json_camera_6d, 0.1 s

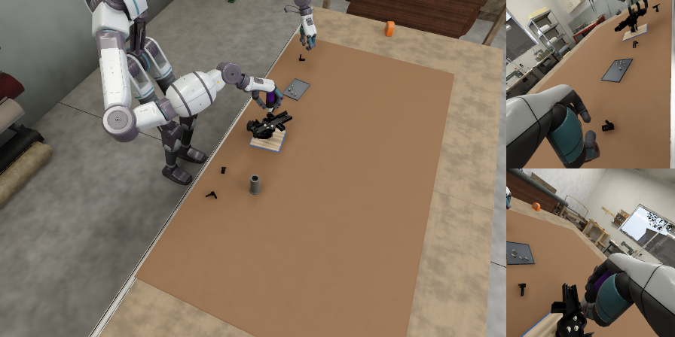R 68 -278 1535, 24 60 77, 97 -21 -14, 25, tips 22 38 152, 33 83 154, 9 83 153. L 299 -686 2001, 1 60 80, -42 -72 55, 9, tips 25 -37 133, 26 -79 136, 8 -54 93. Base. Camera 2033, 0 -59 -80
{"right": {"position": [0.068, -0.278, 1.535], "rotation": [-0.078, -0.774, 0.628, 0.968, -0.210, -0.138], "gripper": 0.025, "thumb": [0.022, 0.038, 0.152], "index": [0.033, 0.083, 0.154], "middle": [0.009, 0.083, 0.153]}, "left": {"position": [0.299, -0.686, 2.001], "rotation": [-0.906, 0.345, -0.243, -0.422, -0.723, 0.546], "gripper": 0.009, "thumb": [0.025, -0.037, 0.133], "index": [0.026, -0.079, 0.136], "middle": [0.008, -0.054, 0.093]}, "base": [0.000, 0.000, 0.000]}

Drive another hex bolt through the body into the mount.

{"right": {"position": [0.067, -0.273, 1.542], "rotation": [-0.078, -0.774, 0.628, 0.968, -0.209, -0.137], "gripper": 0.010, "thumb": [0.023, 0.061, 0.144], "index": [0.031, 0.072, 0.151], "middle": [0.008, 0.071, 0.149]}, "left": {"position": [0.299, -0.686, 2.001], "rotation": [-0.906, 0.345, -0.243, -0.422, -0.723, 0.546], "gripper": 0.009, "thumb": [0.025, -0.037, 0.133], "index": [0.025, -0.079, 0.136], "middle": [0.008, -0.054, 0.092]}, "base": [0.000, 0.000, 0.000]}
